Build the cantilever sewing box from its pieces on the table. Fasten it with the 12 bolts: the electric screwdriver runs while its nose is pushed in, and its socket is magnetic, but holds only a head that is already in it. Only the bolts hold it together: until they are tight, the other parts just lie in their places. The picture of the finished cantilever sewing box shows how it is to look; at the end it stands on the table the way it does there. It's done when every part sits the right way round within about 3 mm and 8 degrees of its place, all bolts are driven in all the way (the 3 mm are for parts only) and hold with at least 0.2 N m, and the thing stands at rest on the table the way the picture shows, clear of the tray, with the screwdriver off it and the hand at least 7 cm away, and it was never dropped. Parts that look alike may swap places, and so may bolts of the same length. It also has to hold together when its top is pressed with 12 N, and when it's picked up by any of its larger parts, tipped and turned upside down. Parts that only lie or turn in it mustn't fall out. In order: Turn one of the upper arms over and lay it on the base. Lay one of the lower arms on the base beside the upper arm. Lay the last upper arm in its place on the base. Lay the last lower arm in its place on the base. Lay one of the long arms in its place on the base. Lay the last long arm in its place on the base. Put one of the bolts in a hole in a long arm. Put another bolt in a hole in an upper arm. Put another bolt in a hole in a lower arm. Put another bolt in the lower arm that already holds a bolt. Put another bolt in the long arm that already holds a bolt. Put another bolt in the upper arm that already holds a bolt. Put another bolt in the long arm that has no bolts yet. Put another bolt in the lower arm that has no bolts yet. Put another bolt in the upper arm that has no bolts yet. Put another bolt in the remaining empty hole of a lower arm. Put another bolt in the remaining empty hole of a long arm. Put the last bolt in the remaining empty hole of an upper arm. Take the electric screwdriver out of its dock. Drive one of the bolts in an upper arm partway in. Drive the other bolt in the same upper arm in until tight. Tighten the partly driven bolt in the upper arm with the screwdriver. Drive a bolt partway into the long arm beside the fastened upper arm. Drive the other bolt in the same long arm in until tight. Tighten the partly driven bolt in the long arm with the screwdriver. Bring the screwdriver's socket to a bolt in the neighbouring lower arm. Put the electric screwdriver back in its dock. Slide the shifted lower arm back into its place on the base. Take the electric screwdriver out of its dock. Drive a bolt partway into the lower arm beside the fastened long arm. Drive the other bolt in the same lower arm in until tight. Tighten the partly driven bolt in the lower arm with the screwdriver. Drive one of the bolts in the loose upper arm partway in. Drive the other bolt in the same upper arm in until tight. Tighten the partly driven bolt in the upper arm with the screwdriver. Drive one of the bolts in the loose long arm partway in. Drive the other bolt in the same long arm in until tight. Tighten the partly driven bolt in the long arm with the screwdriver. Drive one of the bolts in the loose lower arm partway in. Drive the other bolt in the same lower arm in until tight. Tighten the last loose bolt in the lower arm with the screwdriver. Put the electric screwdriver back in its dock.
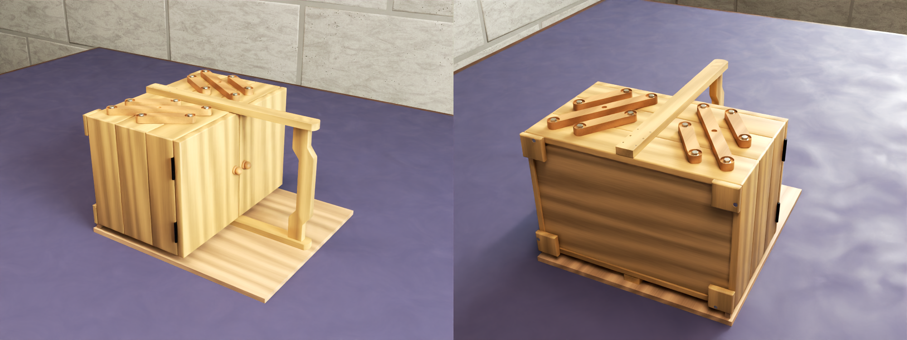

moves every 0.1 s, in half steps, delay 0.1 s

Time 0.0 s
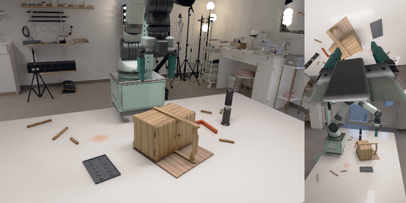C520 R500548430500600499407499463094e482461504

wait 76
R500496500
R500488500500500500460
R500486500500500500460
R502492500500500500460
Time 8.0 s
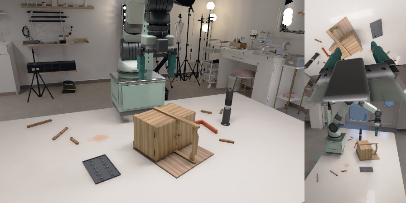C520 R500546430500600499407499463090e482461504

R513504495500498500460
R530520489500494500465
R555540481500488500500
R579556476500482500500
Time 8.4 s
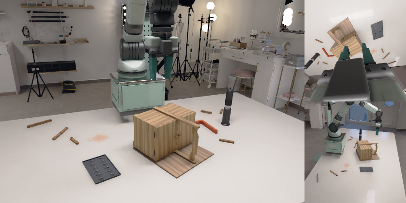C520 R505549428500600499408499460034e483462503

R593568477500480500500
R603574483500480500500
R603574493500480500500
R599572502500480500500
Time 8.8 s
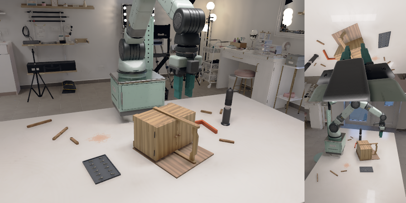C520 R525563424499600500415499448034e492471493

R599572511500478498500
R595572520498478498500
R594574528498478500500
R590572537500480500500
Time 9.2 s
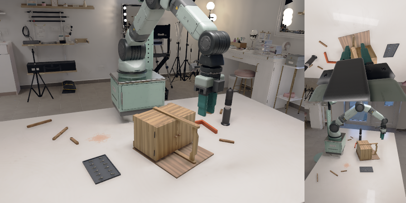C520 R545579427499600499424499435034e504481487

R586572546500480498500
R581570550500480498500
R579572558500478500500
R574572563500480500500
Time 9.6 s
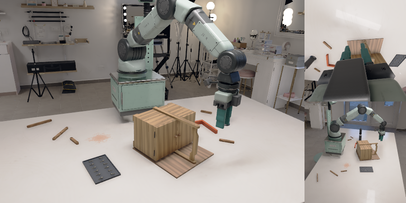C520 R564594437500600500435500424034e515490486

R567572571500480500500
R560570575500480500500
R549570573500482498500
R536568560500484498500
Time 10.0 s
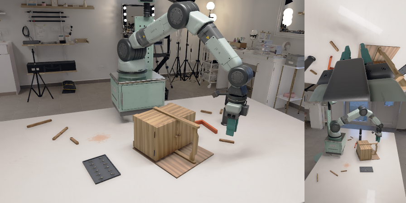C520 R578609452499600500447500415034e527498490

R524568544500488500500
R511560520
R504546507
R500526500
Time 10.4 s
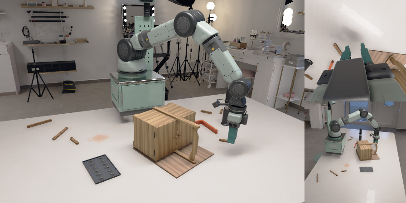C520 R582624460500600500453500412034e534508491

R502512500
hold
hold
hold
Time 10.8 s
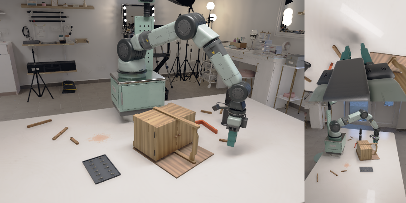C520 R582626460500600500453500412034e535509491

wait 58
R498500502500498498500
R500500508497498495500
R500500520493496485492
R501498543485492471500
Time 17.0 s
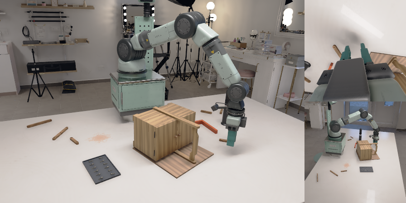C520 R583626461503600498454500411034e534508491

R497498562478488456500
R496496575476486448500
R494496575478486446500
R496502562482488455500
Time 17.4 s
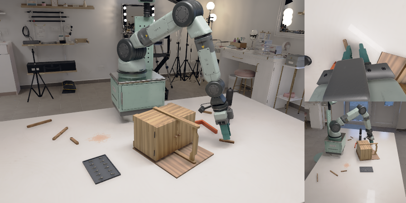C520 R582625474535592485462500407026e532497497

R494516544488492466500
R497534521494496481500
R500540508
R502532502
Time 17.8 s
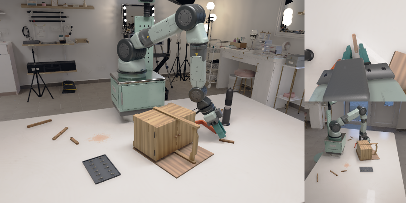C520 R581630482554582481467500406026e535500497

R502518500
R502508500
hold
hold
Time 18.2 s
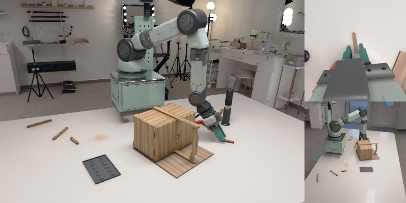C520 R581634482554582481467500406026e537505496

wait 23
R498500500500500500497
R496500501500500500496
R496500499500500500508
R498500498500500500497
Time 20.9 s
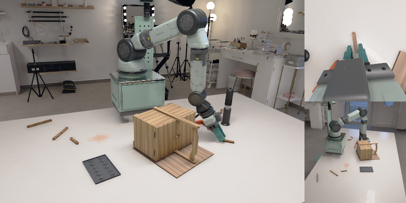C520 R581633482554582481467500406022e537505496

hold
hold
hold
R500500500500500500497
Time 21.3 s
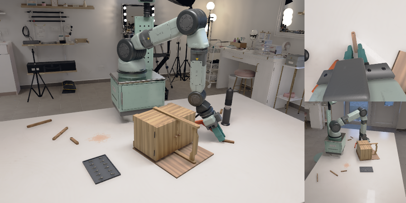C520 R581633482554582481467500406018e537505496

hold
R500500500500500500497
hold
R500500500500500500497
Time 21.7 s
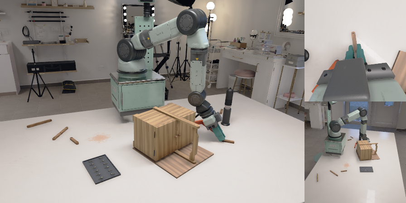C520 R581633482554582481467500406012e537505496

hold
hold
R500500500500500500496
R500500500500500500508
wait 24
R500498500
R500492500
R500476500500498502500
R500456500501494504500
R499440504505484511500
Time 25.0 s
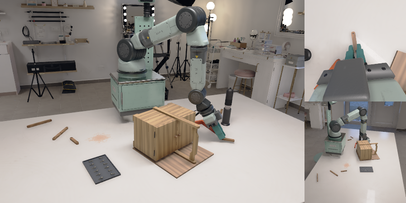C520 R581628482554582482469499405012e534500497

R494430508508474525500
R490436508507464533500
R487452507505458540500
R485470505501454543500
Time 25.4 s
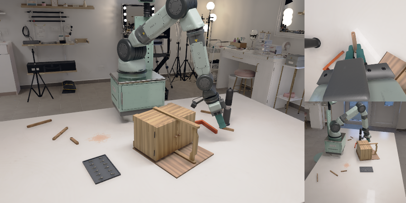C520 R579617484540592495489499401012e525489496

R485486505499452543500
R484498503497454542500
R484502502491454543500
R484500502487454542500
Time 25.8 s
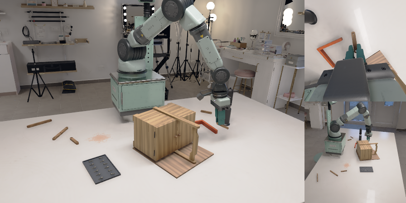C520 R576614485510600502523499403012e521490491

R486500501484454540500
R487500499482456539500
R487500497478454538500
R488498494475454534500
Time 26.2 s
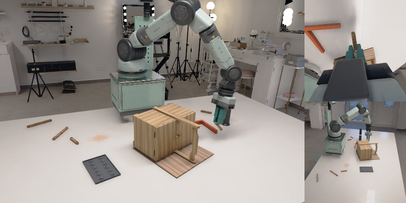C520 R573614484482598488554500416012e530494497

R490496492470454531500
R492494492468454530500
R494494493467454528500
R497494495464454524500
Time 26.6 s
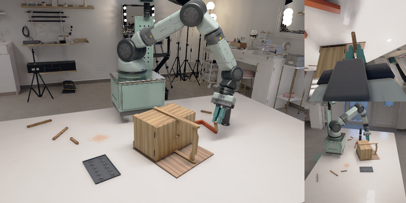C520 R571613483469586460579500439012e540496508

R499494494462454521500
R498492492461454517500
R501492494460454515500
R503496495459454511500
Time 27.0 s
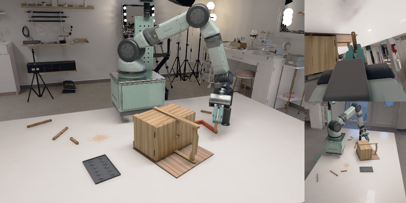C520 R571611481477566429595500469012e548499524

R503502497459454507500
R504516499458454503500
R506534499459458499500
R506548499467464497500
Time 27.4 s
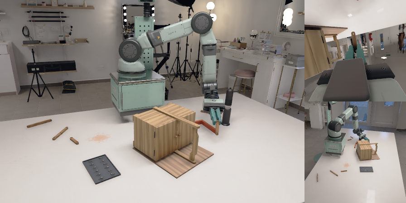C520 R572613481502540409600500502012e555507539

R502554502477474497500
R500542502487486499500
R500528500
R500514500502498500500
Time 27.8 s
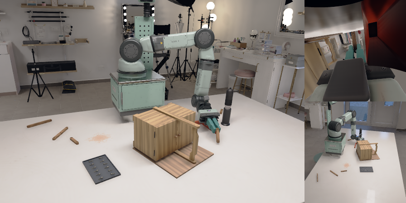C520 R572623481518526405598500519012e561526547

R499506506509500502500
R497506515522500505500
R495508524539500508500
R494512528549502509500
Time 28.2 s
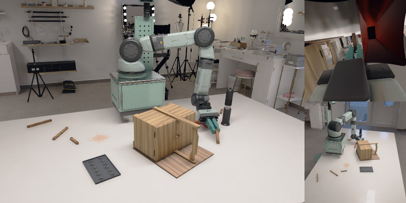C520 R572625483518537409598500519012e560524546

R494514530553502509500
R494514530554500511500
R494516528556500510500
R494516526556500510500
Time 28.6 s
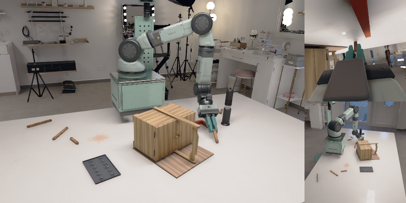C520 R571627489513569429598500519012e555508535

R495518524556500510500
R497518521554500511500
R497516515549500509500
R498516511545500508500e470496431
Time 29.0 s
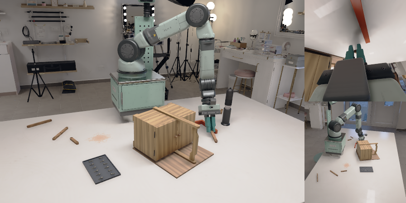C520 R570631494507592461598501519012e548498523

R500518508543500507500e450512378
R499518506543500507500
R499514504536500506500
R498508502526500505500
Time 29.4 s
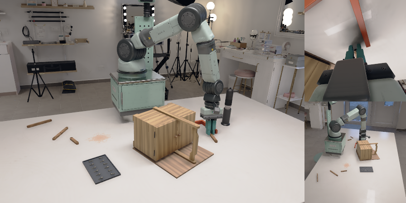C520 R569635496502600490598500519012e538500501

R498504502515500503500
hold
hold
hold
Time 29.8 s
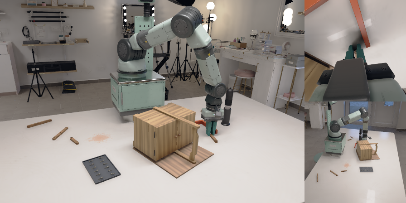C520 R569635496500600500598500519012e530505488

hold
R498502500500500500514
hold
R498502500500500500522
hold
R500498498
